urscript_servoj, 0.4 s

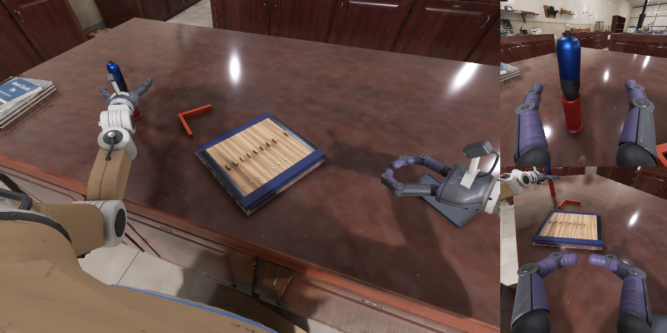R joints 42 18 -8 95 -84 -14 139, 484 -73 186, 33 85 -41, 93 -36 0, 14, tips 0 -16 130, 0 15 131. L joints 17 20 31 80 9 -20 99, 502 719 141, 70 70 -11, 71 -70 4, 126, tips 0 74 146, 0 -74 147. Torso joints 434. Base. Head 28 50. Camera 95 38 538, 56 30 -77, 47 -88 0
servoj([0.7291, 0.3097, -0.1389, 1.6615, -1.4589, -0.2502, 2.4282]) # right
rq_move(227) # right
set_thumb([0.000, -0.016, 0.130]) # right
set_index([0.000, 0.015, 0.131]) # right
servoj([0.2963, 0.3468, 0.5441, 1.4015, 0.1579, -0.3569, 1.7237]) # left
rq_move(0) # left
set_thumb([0.000, 0.074, 0.146]) # left
set_index([0.000, -0.074, 0.147]) # left
set_torso([0.434])
set_base([0.000, 0.000, 0.0000])
set_head([0.4897, 0.8735])

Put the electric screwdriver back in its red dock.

servoj([0.7302, 0.3094, -0.1393, 1.6603, -1.4588, -0.2507, 2.4282]) # right
rq_move(226) # right
servoj([0.1415, 0.2629, 0.5432, 1.7013, 0.2159, -0.4811, 1.7041]) # left
rq_move(1) # left
set_base([0.000, 0.000, -0.0003])
